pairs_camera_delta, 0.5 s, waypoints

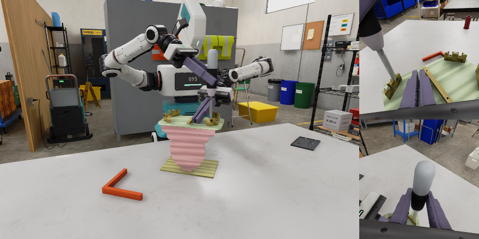R 109 -127 723, 73 64 -22, -48 25 -84, 32. L 61 -2 796, -54 66 -52, -78 -17 60, 5. Base. Camera 409, 0 -96 -27

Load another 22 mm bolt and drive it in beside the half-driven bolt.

R: position x=+0 y=+1 z=+0 rotation rx=+0.1 ry=+0.0 rz=+0.1 grip=-32 | L: position x=+0 y=+4 z=+2 rotation rx=+0.5 ry=+0.1 rz=-0.3 grip=+3 | base forward=+0 left=+0 turn_left=+0.0
